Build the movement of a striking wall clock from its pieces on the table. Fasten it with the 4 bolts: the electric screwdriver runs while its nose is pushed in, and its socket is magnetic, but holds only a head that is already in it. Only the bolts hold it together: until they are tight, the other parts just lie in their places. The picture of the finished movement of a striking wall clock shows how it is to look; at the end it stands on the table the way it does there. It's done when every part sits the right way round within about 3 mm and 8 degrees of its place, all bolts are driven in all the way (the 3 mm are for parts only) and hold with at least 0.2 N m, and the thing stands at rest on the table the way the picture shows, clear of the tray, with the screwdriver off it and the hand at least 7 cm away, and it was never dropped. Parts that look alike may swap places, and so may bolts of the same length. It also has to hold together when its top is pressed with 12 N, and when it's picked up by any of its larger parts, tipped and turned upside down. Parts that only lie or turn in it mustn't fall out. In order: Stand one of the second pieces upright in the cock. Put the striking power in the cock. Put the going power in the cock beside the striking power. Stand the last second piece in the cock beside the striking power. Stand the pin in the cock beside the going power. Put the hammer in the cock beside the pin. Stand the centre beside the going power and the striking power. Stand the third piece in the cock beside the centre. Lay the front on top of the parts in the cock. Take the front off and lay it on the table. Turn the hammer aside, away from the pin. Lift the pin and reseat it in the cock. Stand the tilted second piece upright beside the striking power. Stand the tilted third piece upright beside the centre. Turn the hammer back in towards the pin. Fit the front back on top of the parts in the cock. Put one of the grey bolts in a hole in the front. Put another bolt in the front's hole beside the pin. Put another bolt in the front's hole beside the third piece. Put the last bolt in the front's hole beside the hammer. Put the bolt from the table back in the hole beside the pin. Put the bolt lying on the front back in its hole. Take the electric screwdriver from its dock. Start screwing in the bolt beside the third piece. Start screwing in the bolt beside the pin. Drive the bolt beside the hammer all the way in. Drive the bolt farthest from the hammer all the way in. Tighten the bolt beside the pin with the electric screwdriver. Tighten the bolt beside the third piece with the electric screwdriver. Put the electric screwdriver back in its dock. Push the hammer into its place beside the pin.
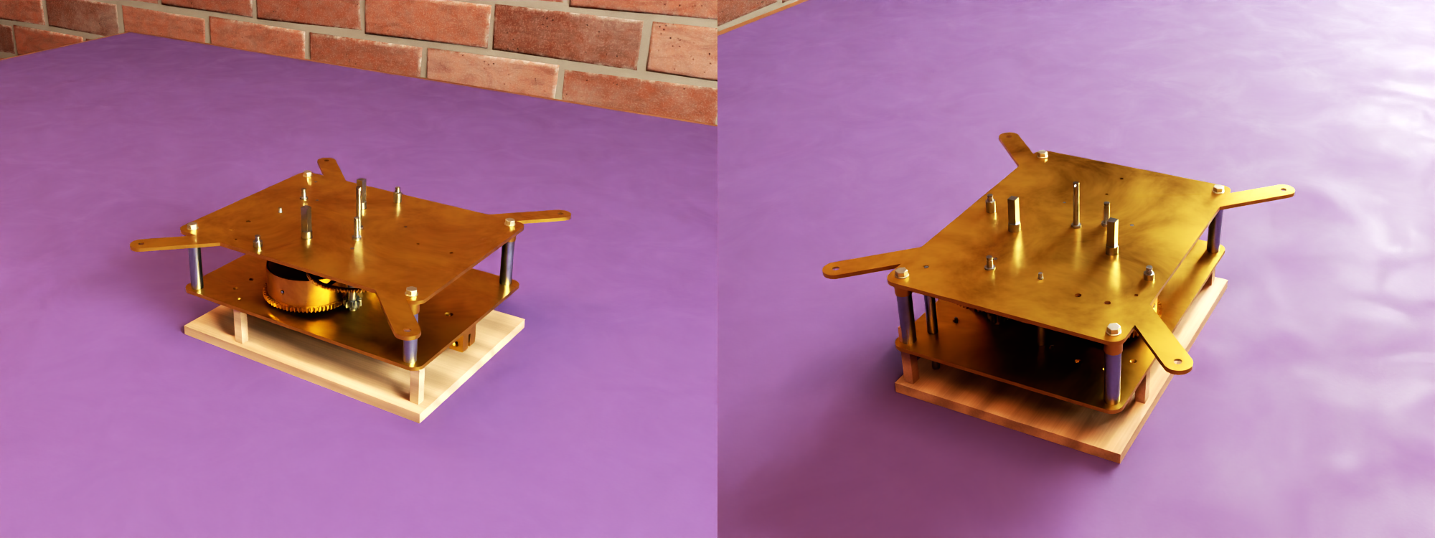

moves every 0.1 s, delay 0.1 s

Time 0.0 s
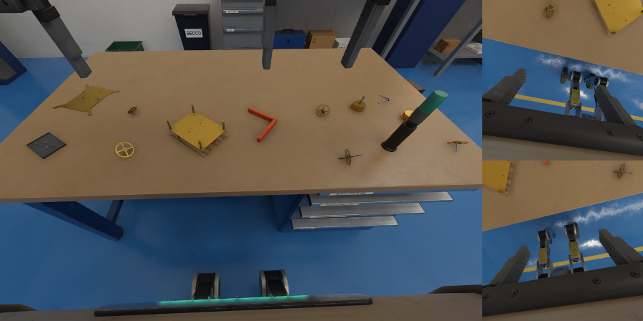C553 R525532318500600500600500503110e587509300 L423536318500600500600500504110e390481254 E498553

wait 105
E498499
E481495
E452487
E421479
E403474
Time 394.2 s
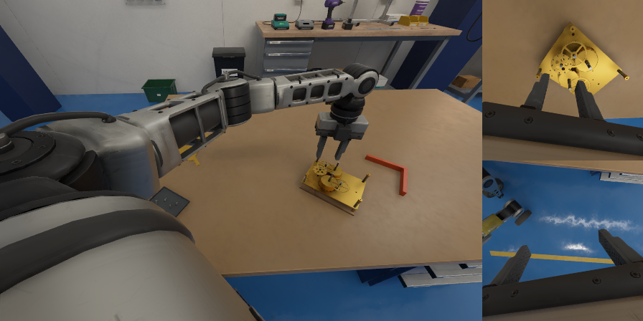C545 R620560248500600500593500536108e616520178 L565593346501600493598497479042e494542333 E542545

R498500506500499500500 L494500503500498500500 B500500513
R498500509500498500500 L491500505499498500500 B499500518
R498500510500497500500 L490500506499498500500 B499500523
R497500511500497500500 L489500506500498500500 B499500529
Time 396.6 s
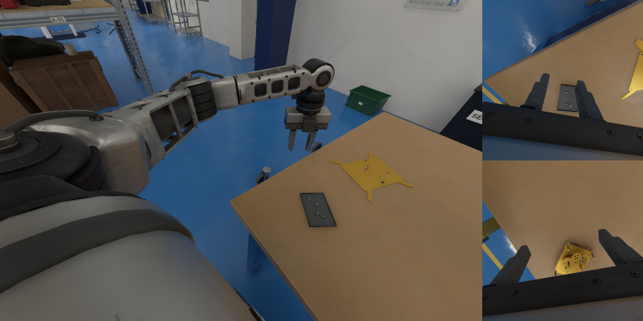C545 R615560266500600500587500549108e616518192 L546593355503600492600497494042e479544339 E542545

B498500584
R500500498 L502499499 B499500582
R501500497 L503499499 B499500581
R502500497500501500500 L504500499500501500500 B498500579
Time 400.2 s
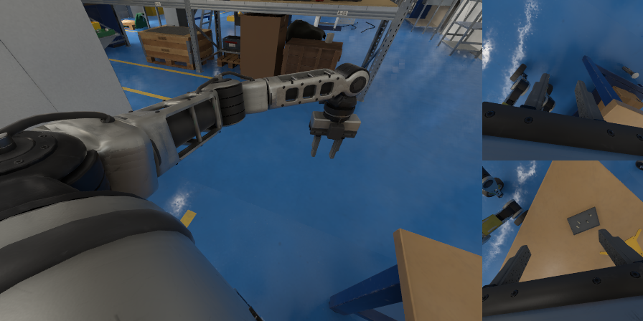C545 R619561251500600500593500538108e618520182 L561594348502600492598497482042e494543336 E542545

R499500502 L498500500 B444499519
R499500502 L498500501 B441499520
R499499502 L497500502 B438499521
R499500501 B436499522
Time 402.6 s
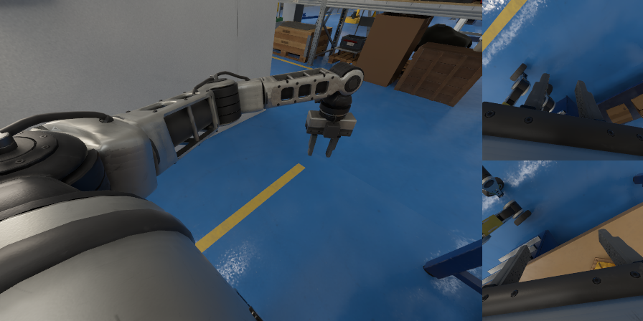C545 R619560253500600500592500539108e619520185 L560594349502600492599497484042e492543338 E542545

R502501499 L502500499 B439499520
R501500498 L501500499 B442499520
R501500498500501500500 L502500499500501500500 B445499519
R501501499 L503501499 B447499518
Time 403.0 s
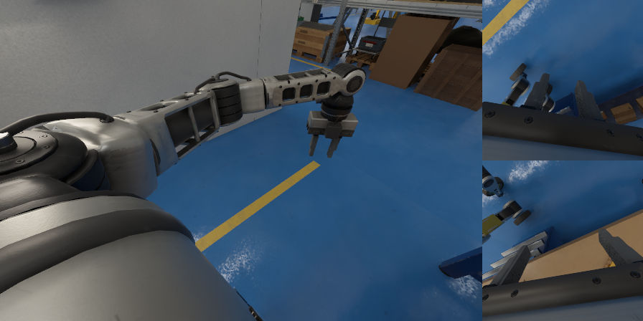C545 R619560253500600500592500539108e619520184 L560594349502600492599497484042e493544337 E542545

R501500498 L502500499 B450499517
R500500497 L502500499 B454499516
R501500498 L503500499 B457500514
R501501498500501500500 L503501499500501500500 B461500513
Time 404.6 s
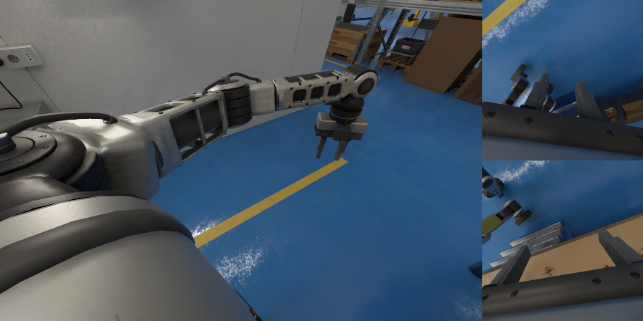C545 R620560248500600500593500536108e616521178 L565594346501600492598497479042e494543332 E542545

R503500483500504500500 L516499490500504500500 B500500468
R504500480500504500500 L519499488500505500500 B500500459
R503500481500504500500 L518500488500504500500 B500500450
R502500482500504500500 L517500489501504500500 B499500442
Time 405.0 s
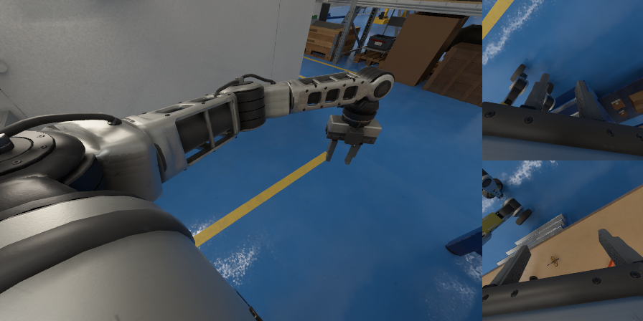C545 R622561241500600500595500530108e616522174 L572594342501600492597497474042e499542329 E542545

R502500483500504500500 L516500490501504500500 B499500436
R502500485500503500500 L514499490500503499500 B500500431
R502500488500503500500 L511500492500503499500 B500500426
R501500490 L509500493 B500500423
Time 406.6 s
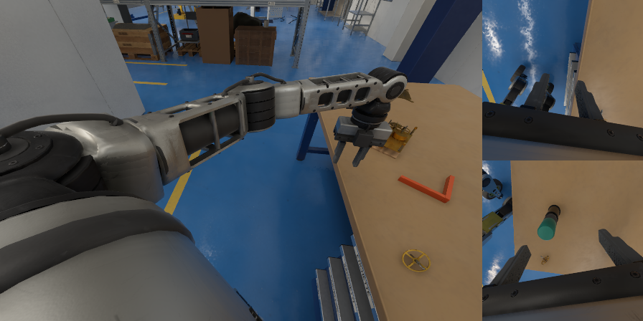C545 R622560238500600500596500528108e614521169 L574593340500600492596497472042e504541326 E542545

R497499520500496500500 L482500512500496500500
R497500519500496500500 L482501512500496500500
R497500515500497500500 L485500509500496500500
R498500508500498500500 L491500505
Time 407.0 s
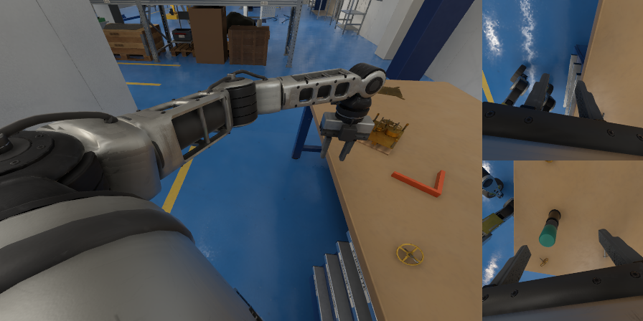C545 R621559246500600500594501534108e615520175 L567593345501600493598497478042e497542331 E542545

R499500503
hold
L500500500
L499500500
R501500500
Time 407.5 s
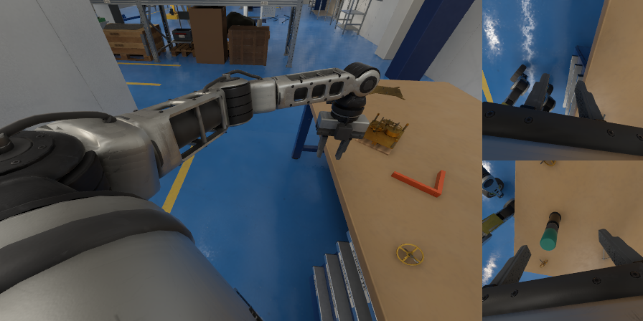C545 R620559248500600500594500535108e616519178 L565593346501600493598497479042e495542332 E542545

hold
R500500500
hold
E488500
E464500
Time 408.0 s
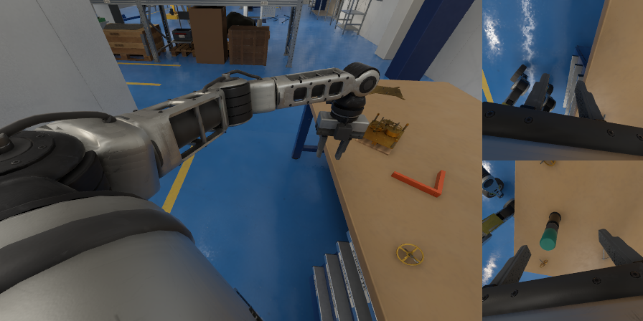C545 R620559248500600500594500535108e616519178 L565593346501600493598497479042e494542332 E542545

E431500
E399500
E374500
E358499
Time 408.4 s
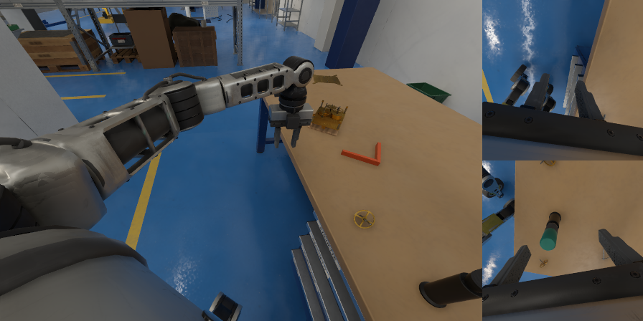C545 R612559276500600500582500557108e624519207 L535593358503600493600497503042e470542328 E529545

E354499
E362500
E382500
E412500
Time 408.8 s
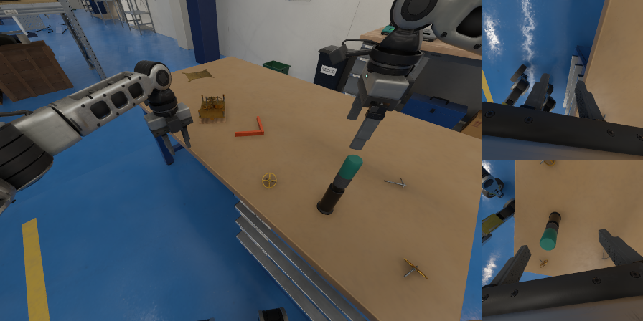C545 R556559336500600500528500596108e610520290 L444593350507600496575497566042e413542286 E489545

E448500
hold
hold
hold
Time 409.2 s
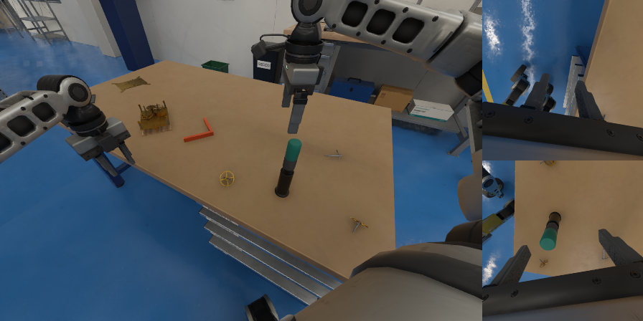C545 R529559346500600500504500600108e592520314 L417593333507600498557497582042e402542263 E476545

hold
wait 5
R501500500500500500484
R508503509
R519507520500501500477
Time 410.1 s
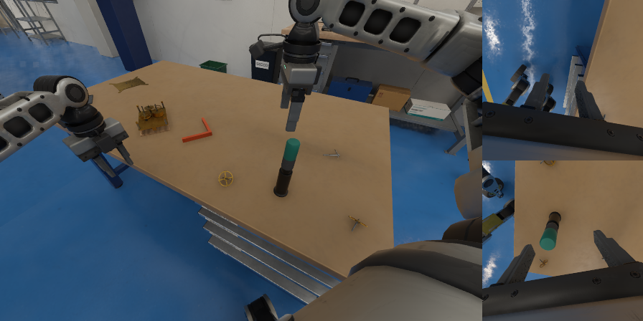C545 R529560346500600500504500600092e591520315 L417593333507600498557497582042e402542263 E475545

R529510531
R534511538500501500480
R535514539
R534517538501501500484
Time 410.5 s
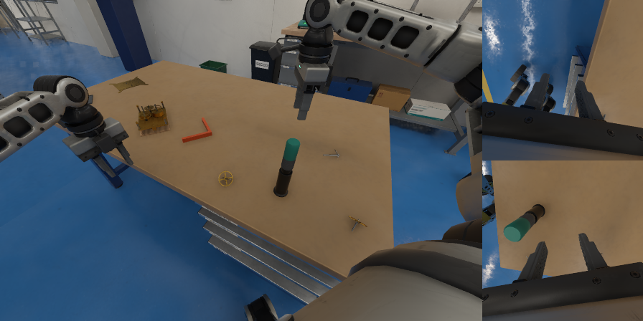C545 R542564360500600499505501600051e594522313 L417593333507600498557497582042e402542263 E475545

R535521535501501500500
R537524531501501500490e501504500
R537529525
R536534519501501500497
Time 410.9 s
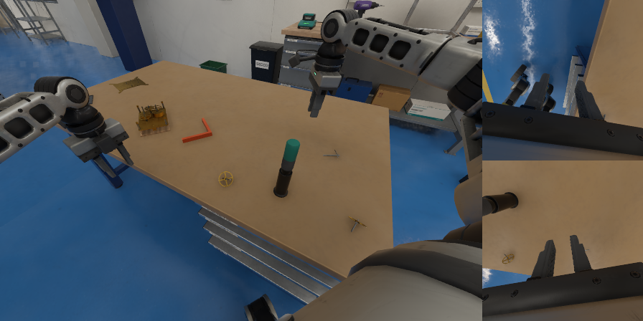C545 R558574375500600499507501600025e594526313 L417594333507600498557497582042e402543263 E475545

R537538513501502500500
R537540507
R536542501
R534542498500501500500
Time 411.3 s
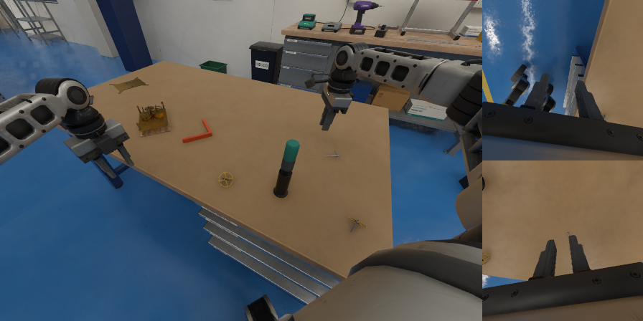C545 R574592379499600500509500600022e596530312 L417594333507600498557497582042e402543263 E475545

R529537498
R522530499501501500500
R513518500501501499500
hold
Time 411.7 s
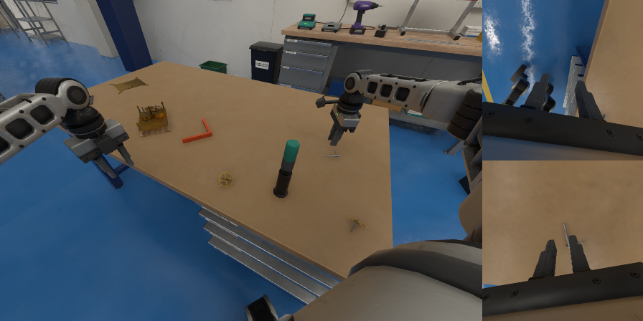C545 R585607379500600500510500599022e598535310 L417594333507600498557497582042e402543263 E475545

hold
hold
R500500500
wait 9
R500502500
R499512502
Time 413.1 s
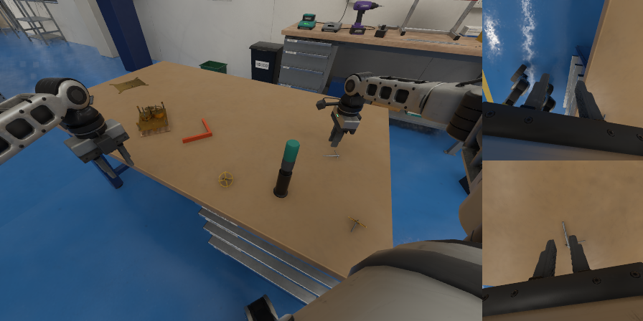C545 R585607379500600501510499599022e598536310 L417594333507600498557497582042e402543263 E475545

R499521503
R499525502
R501524501500499500500
R500519501
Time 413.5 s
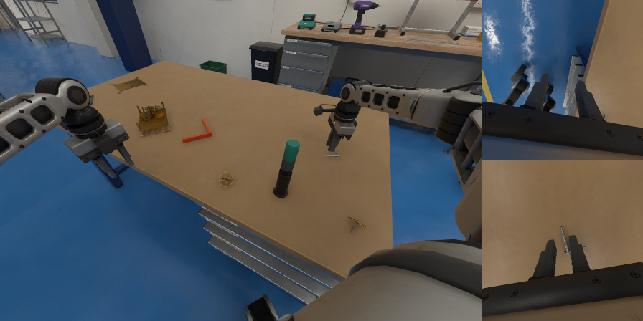C545 R585615380500600500510500599022e596539311 L417594333507600498557497582042e402543263 E475545

R500515502
R500513501
R500511501
R500506500
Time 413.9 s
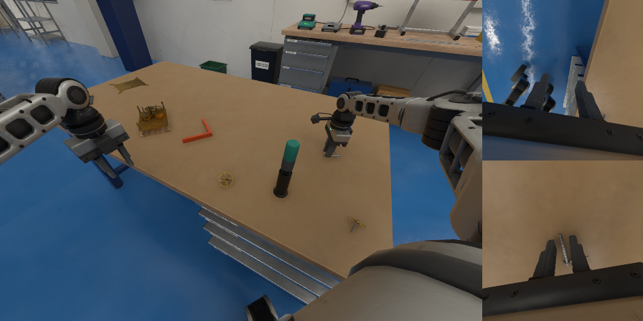C545 R585622380500600500510500600022e593542313 L417594333507600498557497582042e402543263 E475545

hold
R500500500
R500500500500500500478
hold
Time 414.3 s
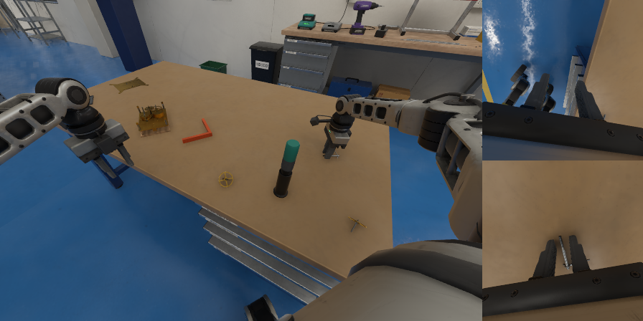C545 R585624380500600500510500600022e592543313 L417594333507600498557497582042e402543263 E475545

hold
hold
hold
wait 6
R500498501
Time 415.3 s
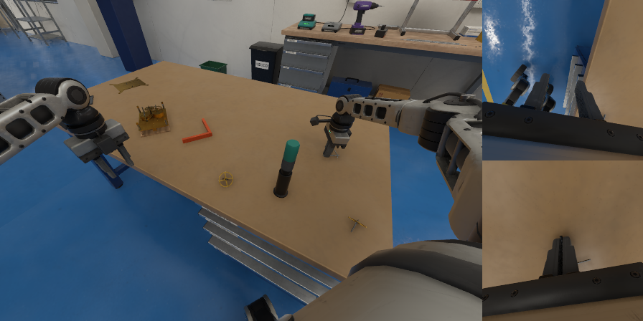C545 R585624380500600500509500600003e592543313 L417594333507600498557497582042e402543263 E475545

R500492501
R499483501
R499472500
R500467500
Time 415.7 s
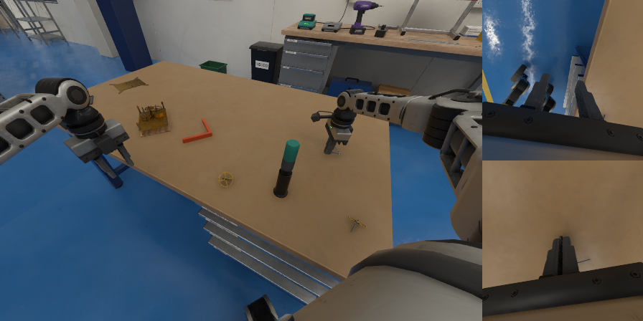C545 R585618380500600500510500600003e593542313 L417594333507600498557497582042e402543263 E475545

R501468499
R501477499
R500489499
hold
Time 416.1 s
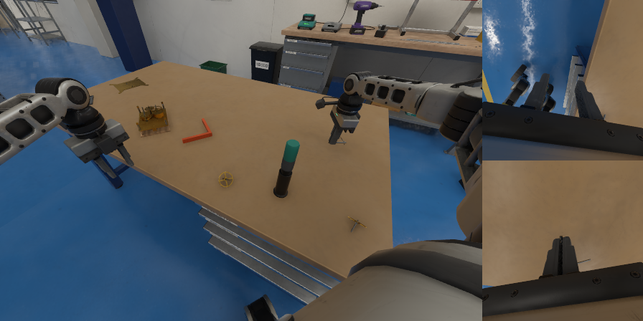C545 R585606380500600500509500600003e597537311 L417594333507600498557497582042e402543263 E475545

hold
hold
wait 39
R495495497
R484485492
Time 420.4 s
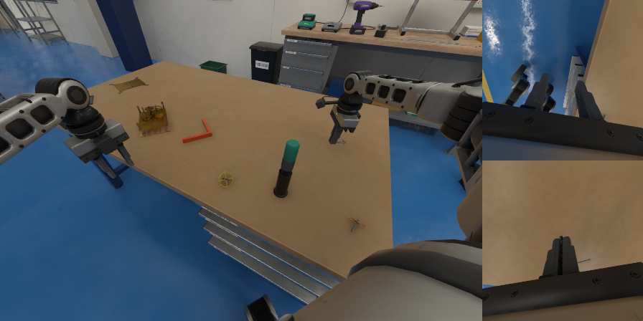C545 R585606380500600500509500600003e597537311 L417594333507600498557497582042e402543263 E475545

R474476486e509488493
R469470481
R467467479
R467466478
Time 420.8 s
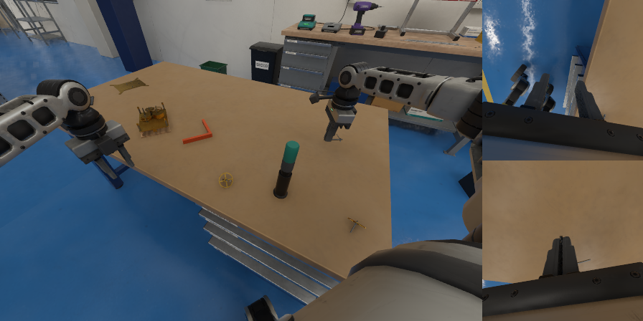C545 R575598374500600501509499600003e601534308 L417595333507600498557497582042e402543263 E475545

R466465478499500501500
R465464479
R464463480
R463463480
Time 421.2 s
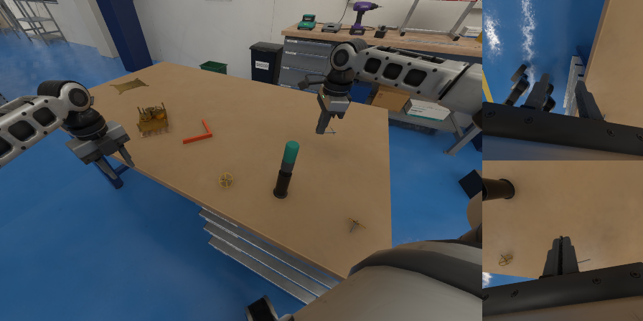C545 R561583365500600501510499600003e602531306 L417595333507600498557497582042e402543263 E475545

R463463479e489488509
R463464479
R464464480
R464464479
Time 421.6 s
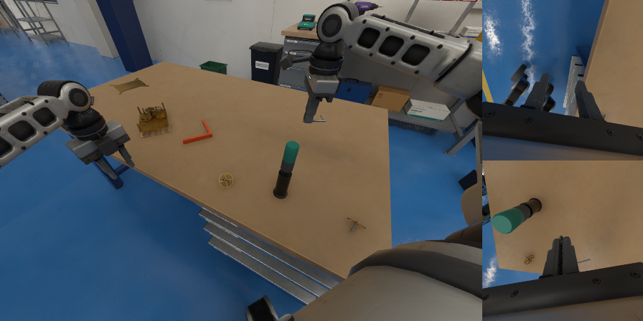C545 R545567356500600500510500600003e598526310 L417595333507600498557497582042e402543263 E475545

R467467480
R473473483e484486509
R482481488
R492491494
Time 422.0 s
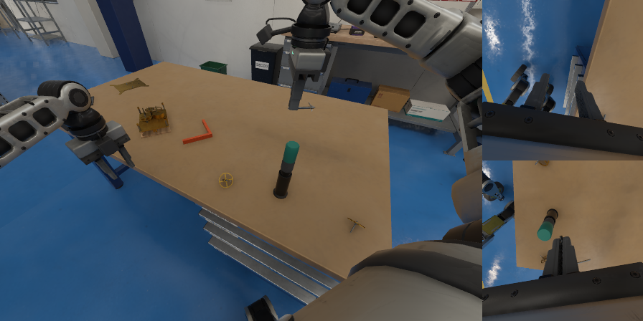C545 R530552347500600500509500600003e591521315 L417595333507600498557497582042e402543263 E475545

R498498499
hold
hold
hold
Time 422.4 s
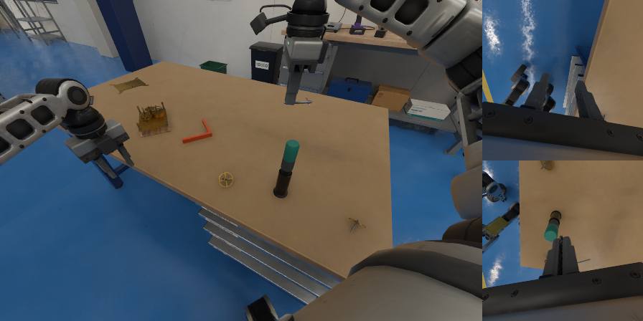C545 R528549346499600500509500600003e589519316 L417594333507600498557497582042e402543263 E475545

hold
R499500500 L499500499 B498500505
R495500501500499500500 L495500496500499500500 B493500514
R487500502500497500500 L488500491500497500500 B488500526
R481499502500496500500 L483500486500495500500 B483499538
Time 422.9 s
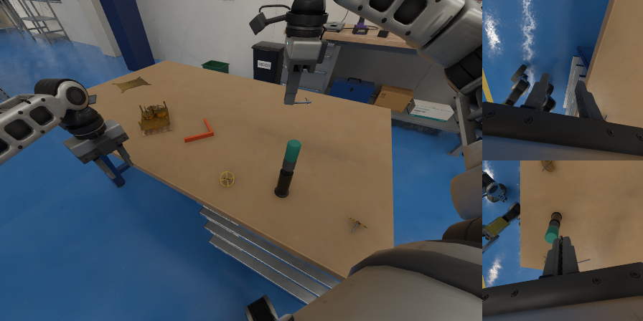C545 R527549346499600500509500600003e588519316 L416594332507600498557498582042e401543262 E475545

R478500502501495500500 L481500484500495500500 B478499548
R478500502501495500500 L481500483500496500500 B473499557
R479499501500496500500 L483499484500496500500 B470498564
R482499500500496500500 L485499486500496500500 B467498570
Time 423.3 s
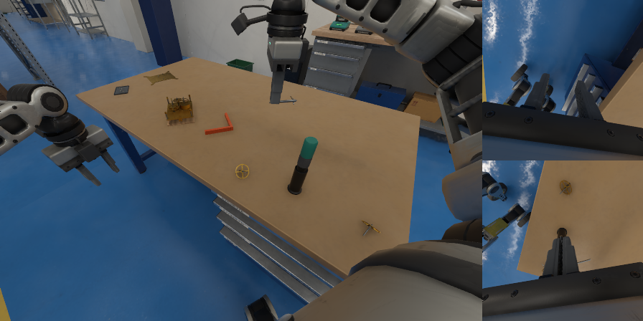C545 R519549347500600500502500600003e581518320 L408594326507600499551498586042e394544255 E475545

R486500501 L489500489500497500500 B466498574
R489500500501498500500 L491500491500498500500 B465498577
R492500500501498500500 L494500494500498500500 B465497577
B465497575
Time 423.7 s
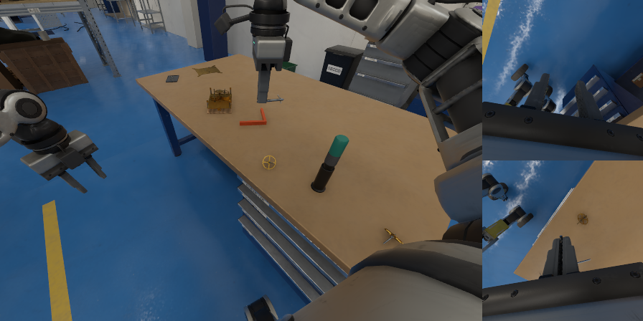C545 R512549348500600500498500600003e576517322 L403594321507600499547497588042e390545250 E475545

R502500500 L502499501 B467498572
R505500500500501500500 L504500504500501500500 B469498567
R508500500500502500500 L506500506500502500500 B473498560
R513500500499503501500 L510500509499503500500 B477499551
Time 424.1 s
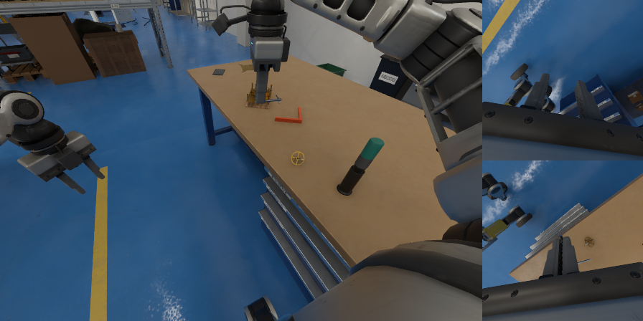C545 R512549348500600500497500600003e575517323 L403594321507600500546497589042e390545250 E475545

R516500500499503501500 L513500513499503500500 B481499541
R518501500500504500500 L516500515500504500500 B486500530
R521501499500504500500 L518500515500505500500 B491500519
R522500498500505500500 L519501516500505500500 B497500508
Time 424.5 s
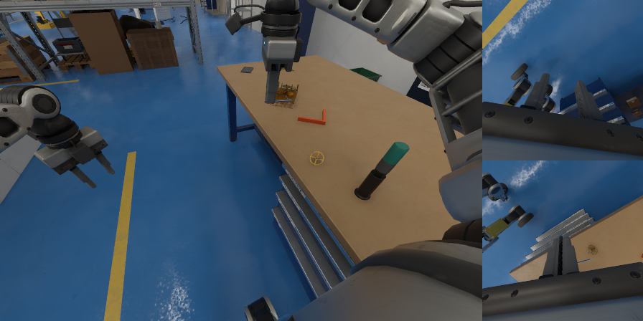C545 R518549347499600500502500600003e581518320 L408594326508600499550497586042e395544255 E475545

R522500497500505500500 L519501516500505500500 B502500501
R518500498499504499500 L516500514500504500500 B507500497
R512500498499502499500 L510500509 B512500496
R506500499500501500500 L505500505500501500500 B517500496
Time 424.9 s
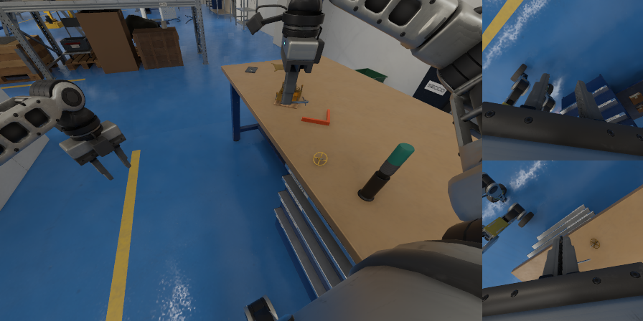C545 R527549346500600500509500600003e588520317 L416594332508600498556497582042e401544262 E475545

R503501500500501500500 L503500503 B522500495
R502501500 L502501502500501500500 B526500493
R503500500500501500500 L502501502 B531500491
R503500500 L503500502500501500500 B536500490
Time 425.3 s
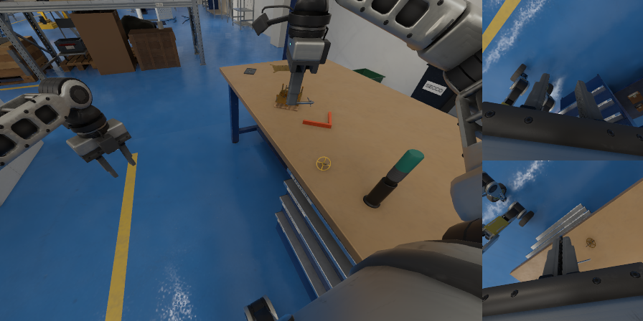C545 R529549346500600500510500599003e590520316 L418594334508600498558497582042e403544264 E475545

R502500500 L502500502 B540499490
R502501500 L502501502 B544499489
R502500500500501500500 L502500502 B548499487
R502500500 L502500502500501500500 B552500486
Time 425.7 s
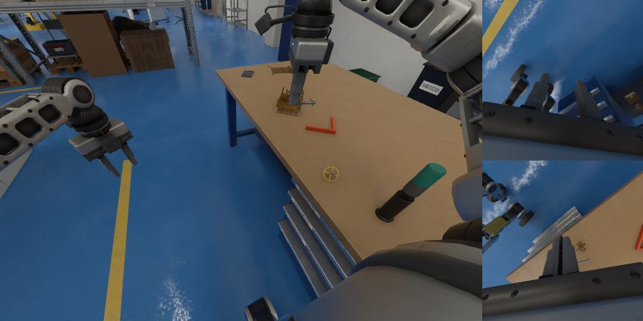C545 R531549346500600500511500599003e591520315 L419594335508600498558497581042e404543264 E475545

R502500500 L502501502 B555500485
B558499484
R502500500 L502500501 B561499483
R502500500500501500500 L502500502 B564499483
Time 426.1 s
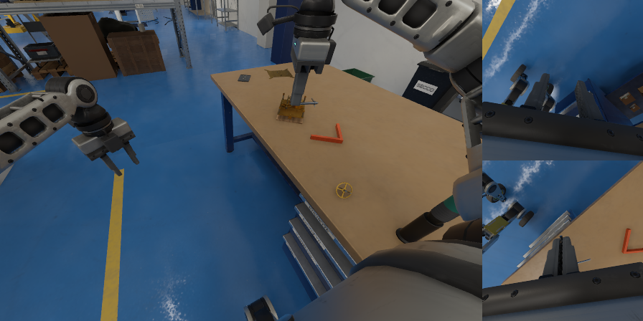C545 R531549345500600500512500599003e591520315 L420594335508600498559497581042e405543265 E475545

R501500500 B567499482
R501500500 L500500501500501500500 B569499482
R502501500 L501500501 B570499481
B571498481
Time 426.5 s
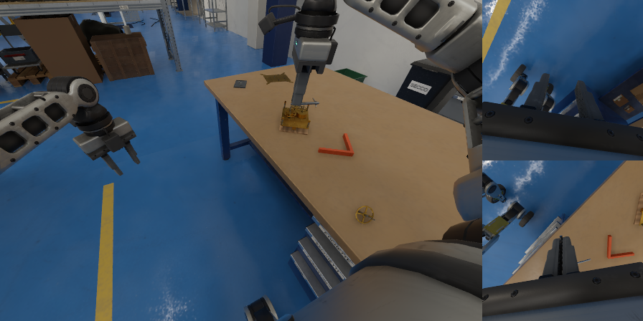C545 R532549345500600500513500599003e592520314 L420594336507600498559497580042e406543266 E475545

R501500500 L502500501 B573498480
R501500500 B574499480
B574499480
B574499480
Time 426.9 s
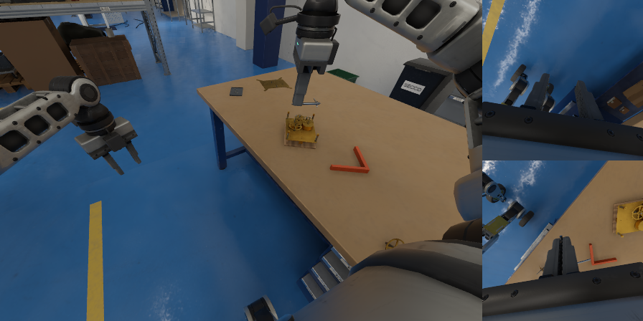C545 R533549345500600500513500599003e592520314 L421594336507600498560497580042e406543266 E475545

B574498480
B573498480
B572499480
L500500499 B571499481
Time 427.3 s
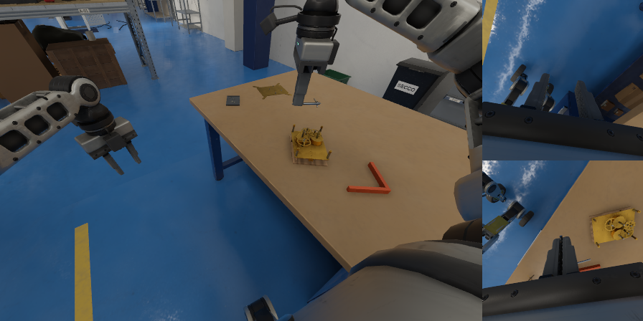C545 R533549345500600500513500599003e593520314 L421594336507600498560497580042e406543266 E475545

R499500500 L499500499 B570499482
R499500500 B568499482
R499500500 B566499482
L499500499 B563499483
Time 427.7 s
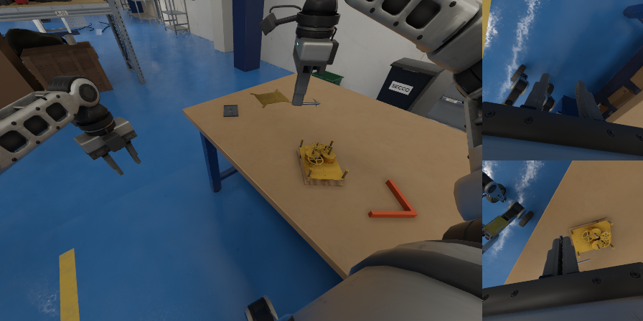C545 R532549345500600500513500599003e592520314 L420594336507600498560497580042e406543266 E475545

L499500499 B560499484
R499500500 L499500499 B557499484
L499499499 B554499485
R498500501e499496500 L499500499500499500500e497497498 B551499486
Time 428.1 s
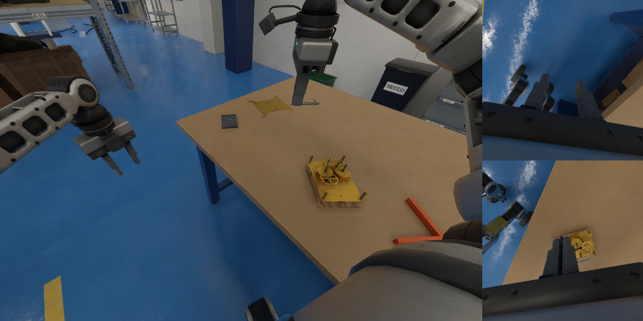C545 R532549345500600500513500599003e592520314 L420594336507600498560497580042e406543265 E475545

R498500501500499500500 L498500498 B547500488
R498499500 L498499498 B543500489
R498499499 L498499498 B538500490
R499500500 B534499490
